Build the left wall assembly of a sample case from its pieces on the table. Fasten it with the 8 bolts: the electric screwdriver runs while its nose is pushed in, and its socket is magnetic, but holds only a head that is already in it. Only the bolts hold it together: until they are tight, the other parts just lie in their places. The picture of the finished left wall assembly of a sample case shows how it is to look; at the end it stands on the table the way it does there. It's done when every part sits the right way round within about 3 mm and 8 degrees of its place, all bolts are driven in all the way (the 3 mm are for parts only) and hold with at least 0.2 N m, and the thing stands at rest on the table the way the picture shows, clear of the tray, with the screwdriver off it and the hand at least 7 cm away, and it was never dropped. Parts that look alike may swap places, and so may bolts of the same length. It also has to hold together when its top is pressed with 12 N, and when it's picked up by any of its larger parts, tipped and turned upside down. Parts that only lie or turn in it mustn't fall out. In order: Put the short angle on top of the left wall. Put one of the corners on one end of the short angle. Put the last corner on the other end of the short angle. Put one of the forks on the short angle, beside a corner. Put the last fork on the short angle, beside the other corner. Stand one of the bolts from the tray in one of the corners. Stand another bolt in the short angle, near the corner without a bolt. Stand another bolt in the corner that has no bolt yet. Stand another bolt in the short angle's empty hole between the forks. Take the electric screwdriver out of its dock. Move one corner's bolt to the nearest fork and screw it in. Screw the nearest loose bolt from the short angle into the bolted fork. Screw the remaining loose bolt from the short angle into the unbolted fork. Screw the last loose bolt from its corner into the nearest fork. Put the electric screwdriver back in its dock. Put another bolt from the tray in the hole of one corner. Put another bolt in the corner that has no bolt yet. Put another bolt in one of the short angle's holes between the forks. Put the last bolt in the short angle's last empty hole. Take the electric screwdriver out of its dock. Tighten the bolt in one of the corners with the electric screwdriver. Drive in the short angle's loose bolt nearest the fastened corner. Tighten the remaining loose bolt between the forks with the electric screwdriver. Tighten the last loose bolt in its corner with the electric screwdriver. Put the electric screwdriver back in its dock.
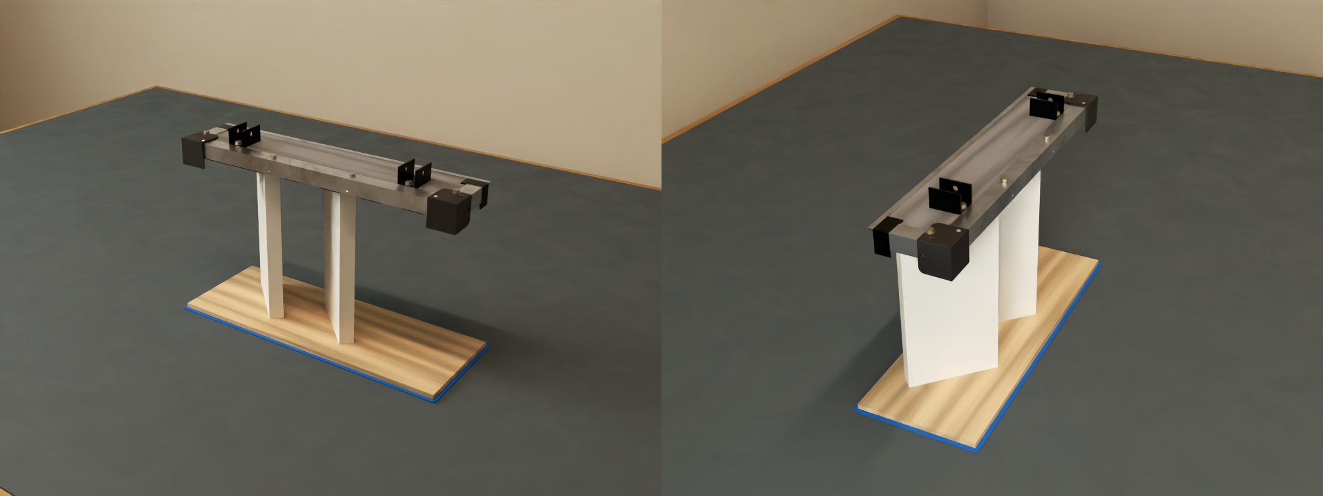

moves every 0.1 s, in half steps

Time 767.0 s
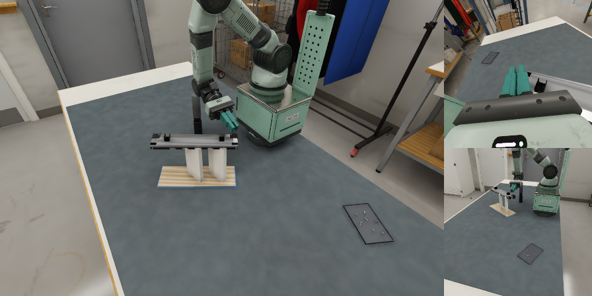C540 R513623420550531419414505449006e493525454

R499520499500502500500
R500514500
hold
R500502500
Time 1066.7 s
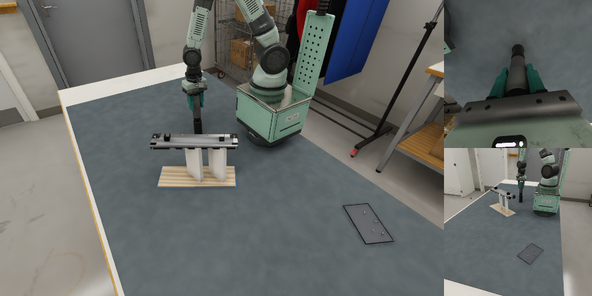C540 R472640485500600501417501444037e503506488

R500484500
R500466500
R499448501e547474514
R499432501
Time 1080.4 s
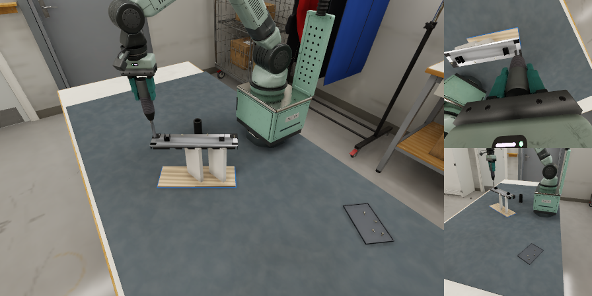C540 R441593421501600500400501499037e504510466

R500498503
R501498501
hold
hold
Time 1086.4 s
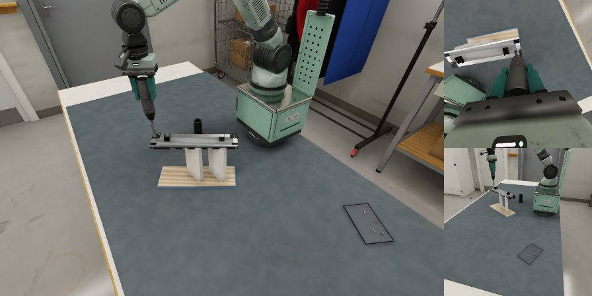C540 R441593421500600500400500499037e508510461

hold
hold
hold
hold
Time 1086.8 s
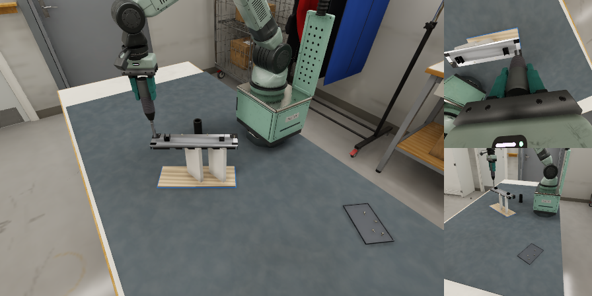C540 R441593421500600500400500499037e508510461

hold
hold
hold
hold
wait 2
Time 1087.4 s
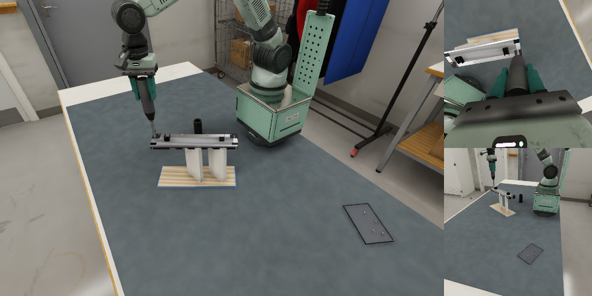C540 R441593421500600500400500499037e508510461

hold
hold
hold
hold
hold
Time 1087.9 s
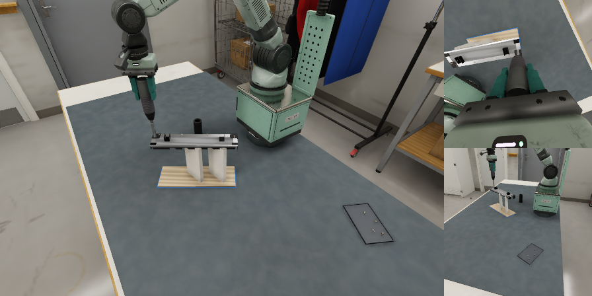C540 R441593421500600500400500499037e508510461

hold
hold
hold
hold
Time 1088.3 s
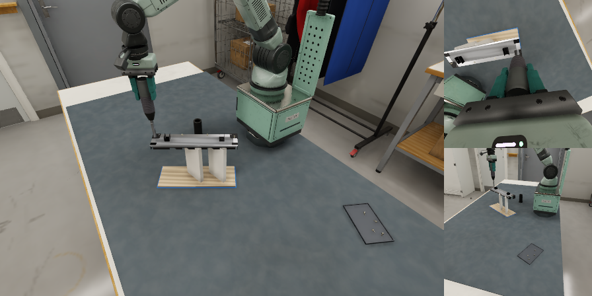C540 R441593421500600500400500499037e508510461

hold
hold
hold
hold
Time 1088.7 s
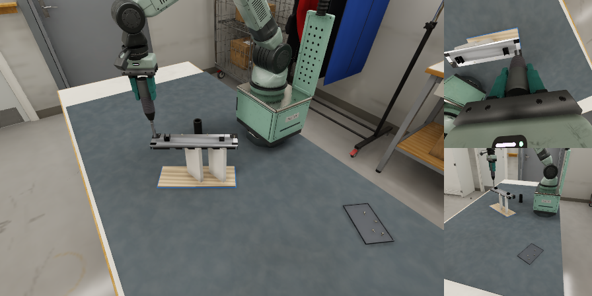C540 R441593421500600500400500499037e508510461

hold
hold
hold
hold
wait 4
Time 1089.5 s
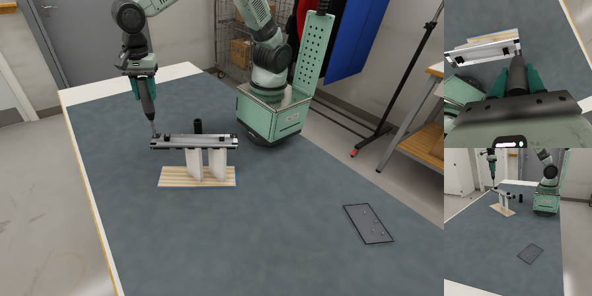C540 R441593421500600500400500499037e508510461

hold
hold
hold
hold
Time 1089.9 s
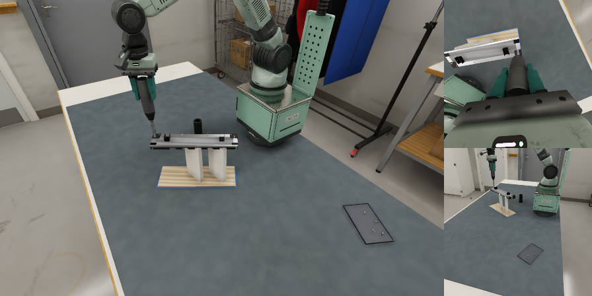C540 R441593421500600500400500499037e508510461

R500494500
R500488500
R503474500
R504460502
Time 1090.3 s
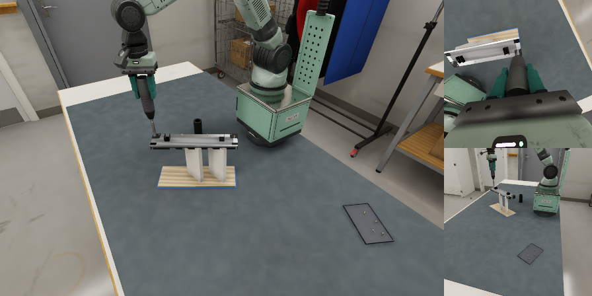C540 R441591421501600500400501499037e509509461

R521462503
R545478502
R555494501500502500500
R545504502
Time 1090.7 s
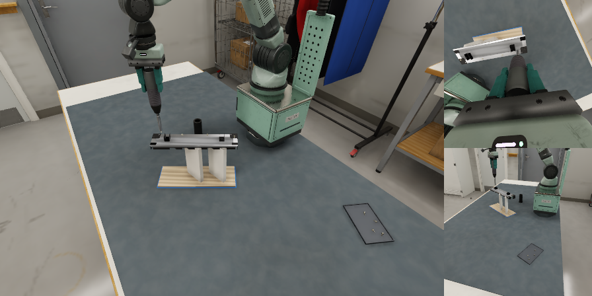C540 R448587422500600500400500499037e515505464

R528508501
R511510501
R501510499
R501508499
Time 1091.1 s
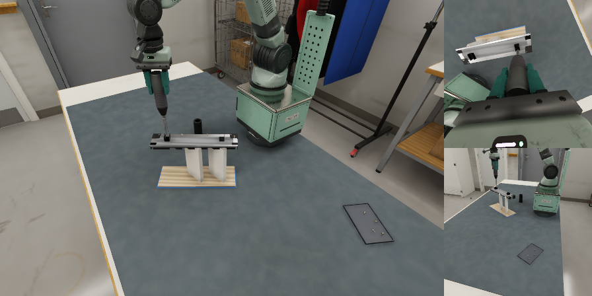C540 R452589422500600500400500500037e517504465

R501504499
hold
hold
hold
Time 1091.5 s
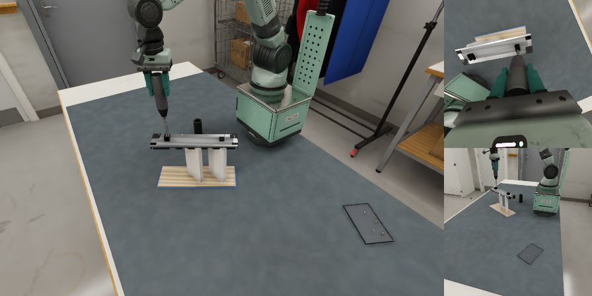C540 R452590422500600500400500500037e517504464

hold
hold
hold
hold
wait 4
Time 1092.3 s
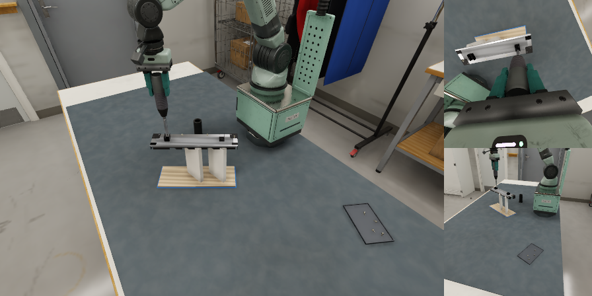C540 R452590422500600500400500500037e517504464

hold
hold
hold
hold
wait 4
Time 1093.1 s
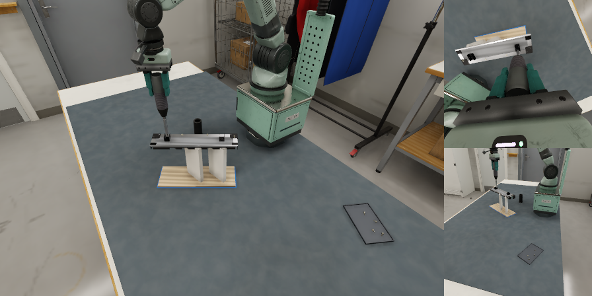C540 R452590422500600500400500500037e517504464

hold
hold
hold
hold
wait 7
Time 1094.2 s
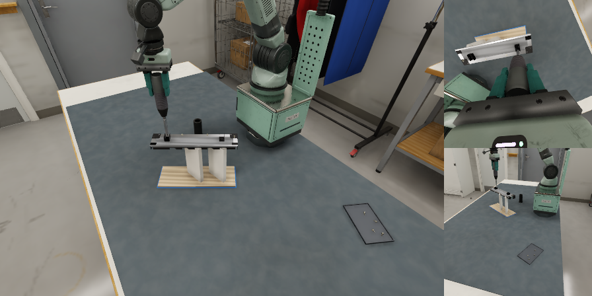C540 R452590422500600500400500500037e517504464

hold
hold
hold
hold
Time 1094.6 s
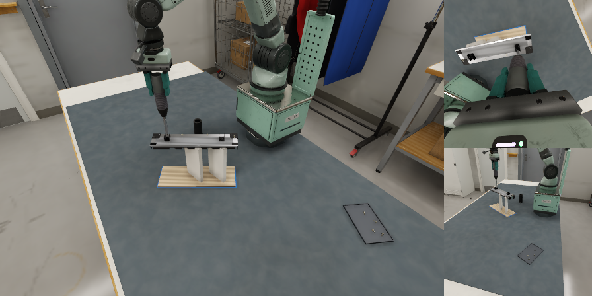C540 R452590422500600500400500500037e517504464

hold
hold
hold
hold
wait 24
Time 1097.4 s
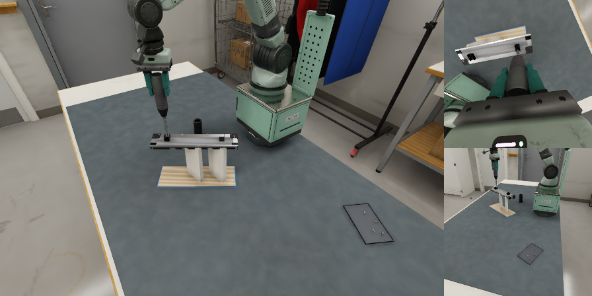C540 R452590422500600500400500500037e517504464

hold
hold
hold
hold
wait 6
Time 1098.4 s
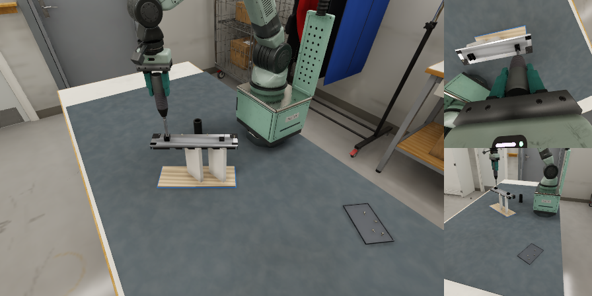C540 R452590422500600500400500500037e517504464

hold
hold
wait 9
R501500501
R500504503
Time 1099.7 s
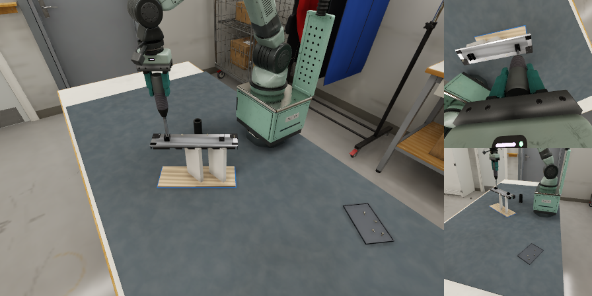C540 R452590422500600500400500500037e517504464

R500506503
R499506501
R500506500
R501506499
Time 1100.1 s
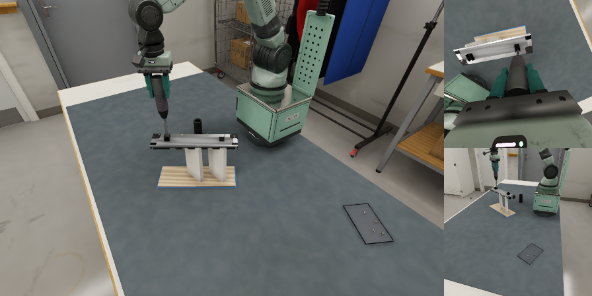C540 R452592422500600500400500500037e516504464

R501504499
R500504500
R500504503
R501504501
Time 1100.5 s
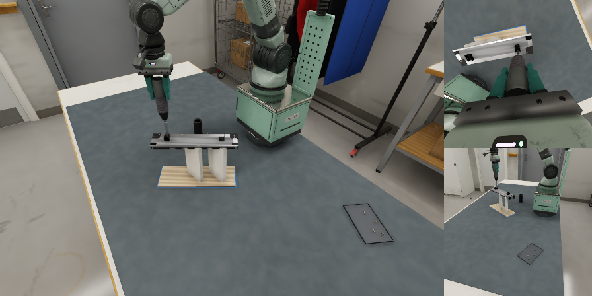C540 R452593422500600499400500500037e516505464

R500504500
R500506500
R500510500
R500510500
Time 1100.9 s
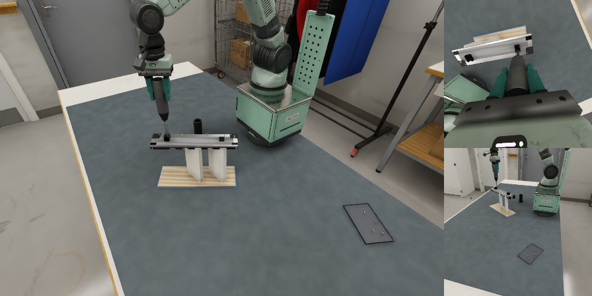C540 R452594422500600499400500500037e516505464

hold
R500508500
hold
R500508500
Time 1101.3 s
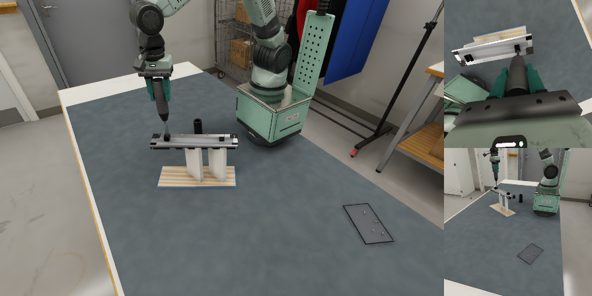C540 R452594422500600500400500500037e516505464

hold
hold
R500508500
hold
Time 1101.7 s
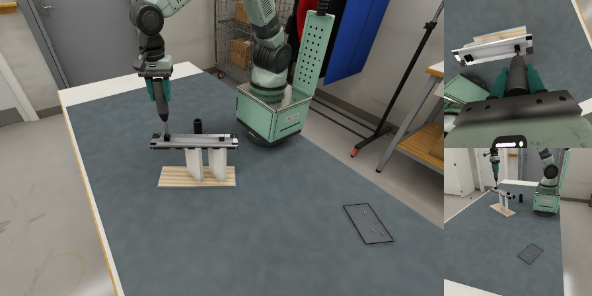C540 R452595422500600500400500500037e516505464

hold
hold
R500508500
hold
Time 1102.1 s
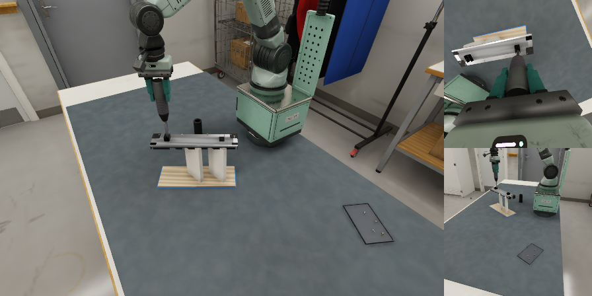C540 R452595422500600500400500500037e515505464

hold
hold
R500508500
hold
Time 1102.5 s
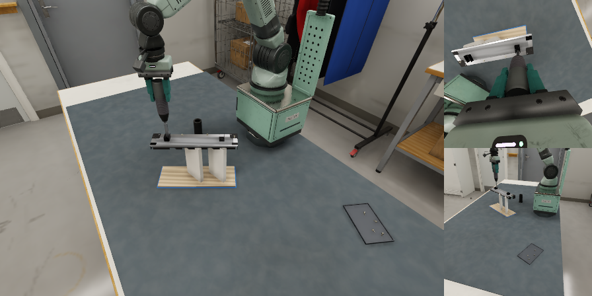C540 R452595422501600500400501500037e515505463

hold
hold
R500508500
hold
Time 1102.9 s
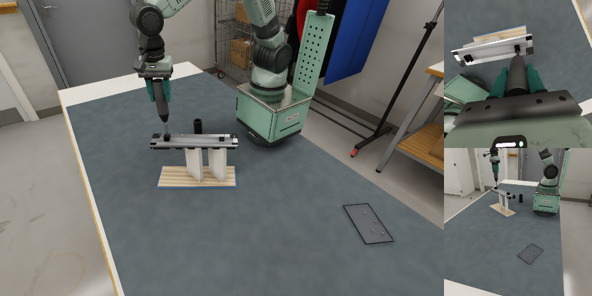C540 R452595422501600500400501500037e515505463

hold
hold
hold
hold
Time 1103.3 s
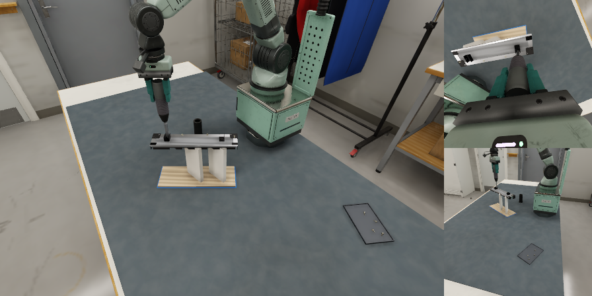C540 R452595422501600500400501500037e515505463

hold
hold
hold
hold
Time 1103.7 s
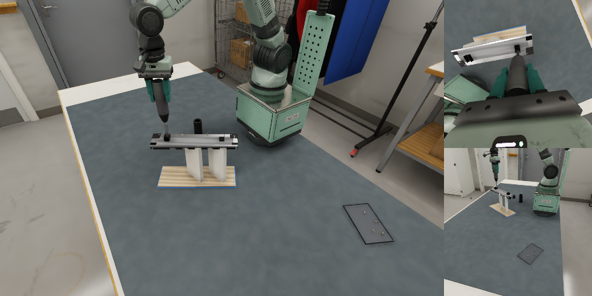C540 R452595422501600500400501500037e515505463

hold
hold
hold
hold
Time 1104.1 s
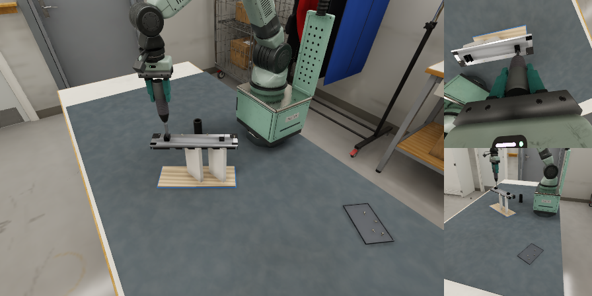C540 R452595422501600500400501500037e515505463

hold
hold
hold
hold
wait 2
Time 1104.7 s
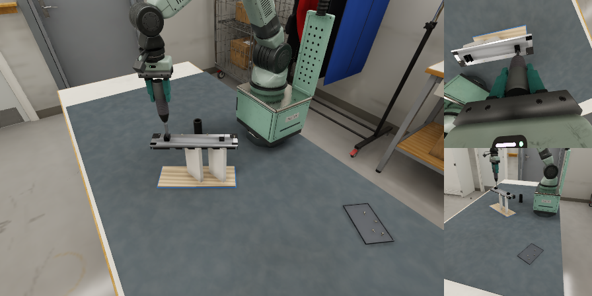C540 R452595422501600500400501500037e515505463

hold
hold
hold
hold
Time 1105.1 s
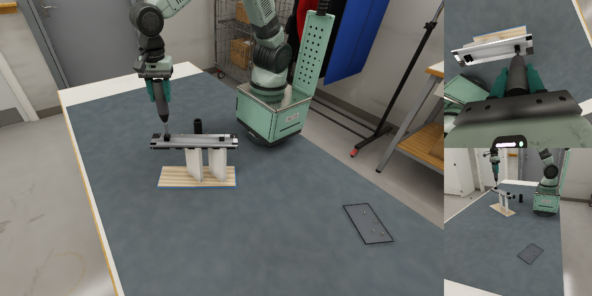C540 R452595422501600500400501500037e515505463

hold
hold
hold
hold
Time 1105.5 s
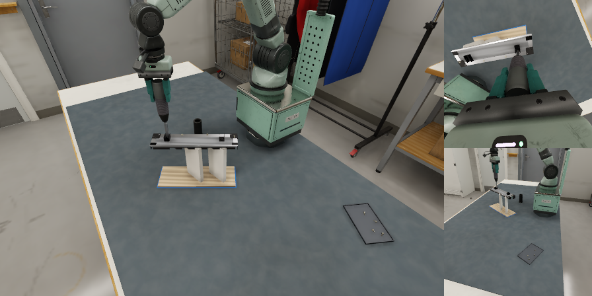C540 R452595422501600500400501500037e515505463

hold
hold
hold
hold
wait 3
